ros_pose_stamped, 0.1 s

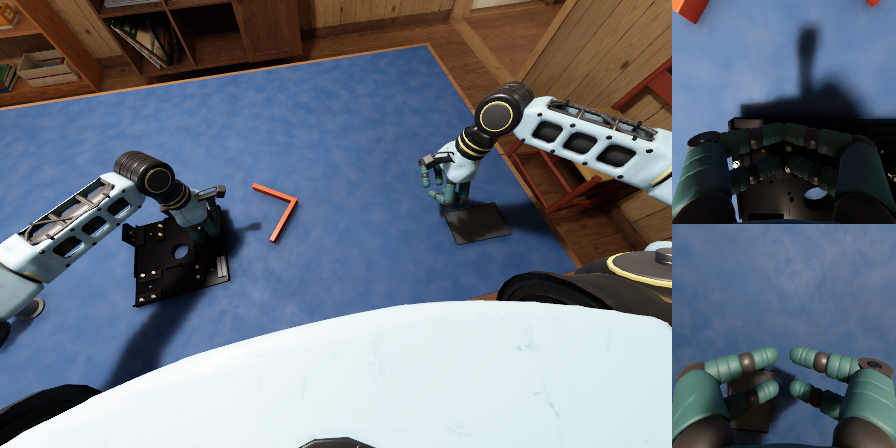R 386 -304 865, -2 21 -98, 99 10 0, 9, tips 19 -13 109, 19 13 109, -19 13 109, -19 -13 109. L 463 222 780, 1 -12 -99, -100 -8 0, 0, tips 19 5 108, 19 -6 108, -19 -11 109, -19 12 109. Base. Camera 114 -14 1368, 43 -10 -90, -22 -97 0
right_pose: {position: {x: 0.3855, y: -0.3037, z: 0.8647}, orientation: {x: -0.666, y: -0.739, z: -0.071, w: 0.078}}
right_gripper: {position: 0.0092}
right_thumb: {thumb_x: 0.0186, thumb_y: -0.0126, thumb_z: 0.1087}
right_index: {index_x: 0.0186, index_y: 0.0129, index_z: 0.1090}
right_middle: {middle_x: -0.0186, middle_y: 0.0129, middle_z: 0.1091}
right_ring: {ring_x: -0.0186, ring_y: -0.0130, ring_z: 0.1090}
left_pose: {position: {x: 0.4625, y: 0.2221, z: 0.7799}, orientation: {x: 0.733, y: -0.678, z: 0.045, w: 0.041}}
left_gripper: {position: 0.0000}
left_thumb: {thumb_x: 0.0186, thumb_y: 0.0048, thumb_z: 0.1076}
left_index: {index_x: 0.0186, index_y: -0.0056, index_z: 0.1077}
left_middle: {middle_x: -0.0186, middle_y: -0.0113, middle_z: 0.1090}
left_ring: {ring_x: -0.0186, ring_y: 0.0121, ring_z: 0.1088}
base: {forward: 0.0000, left: 0.0000, turn_left: 0.000}

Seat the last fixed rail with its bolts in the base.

right_pose: {position: {x: 0.3855, y: -0.3036, z: 0.8648}, orientation: {x: -0.666, y: -0.739, z: -0.072, w: 0.078}}
right_gripper: {position: 0.0091}
right_thumb: {thumb_x: 0.0186, thumb_y: -0.0123, thumb_z: 0.1087}
right_index: {index_x: 0.0186, index_y: 0.0123, index_z: 0.1090}
right_middle: {middle_x: -0.0186, middle_y: 0.0134, middle_z: 0.1091}
right_ring: {ring_x: -0.0186, ring_y: -0.0131, ring_z: 0.1086}
left_pose: {position: {x: 0.4636, y: 0.2223, z: 0.7788}, orientation: {x: 0.733, y: -0.678, z: 0.045, w: 0.041}}
left_thumb: {thumb_x: 0.0186, thumb_y: -0.0010, thumb_z: 0.1028}
left_index: {index_x: 0.0186, index_y: 0.0042, index_z: 0.0998}
left_middle: {middle_x: -0.0186, middle_y: 0.0006, middle_z: 0.1000}
left_ring: {ring_x: -0.0186, ring_y: 0.0002, ring_z: 0.0998}
base: {forward: -0.0001, left: 0.0001, turn_left: 0.000}
